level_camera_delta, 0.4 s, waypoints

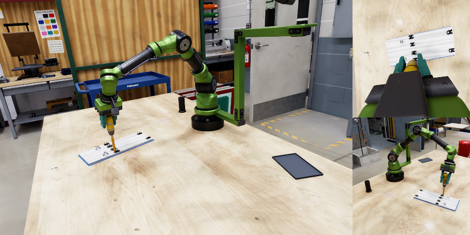R -310 331 937, -27 90 36, 78 -2 62, 34. Camera 473, -3 33 94, 100 8 0

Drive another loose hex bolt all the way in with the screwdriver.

R500500502499500500466
